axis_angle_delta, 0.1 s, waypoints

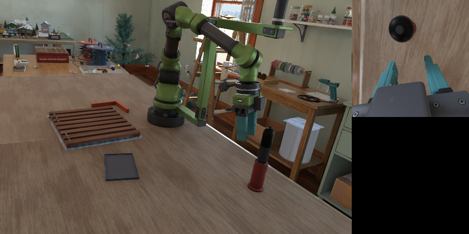R 1 494 156, -7 16 -99, 92 38 0, 50. Camera 584 1042 476, -49 -80 -36, -87 48 11

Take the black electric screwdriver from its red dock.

position: -0.8 1.6 -0.5
